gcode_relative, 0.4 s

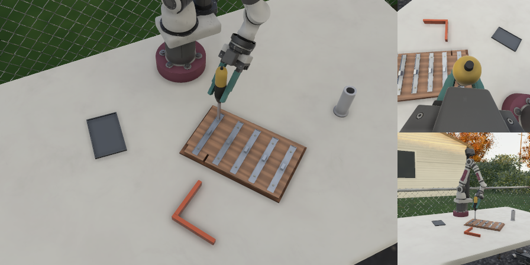R 279 -3 147, 27 -56 -78, -90 -43 0, 33. Camera 942 -367 1071, -51 23 -83, 42 91 0

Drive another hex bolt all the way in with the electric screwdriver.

G91 G1 X-0.6 Y-0.7 Z3.3 A0.0 B0.0 C0.0 S0.0
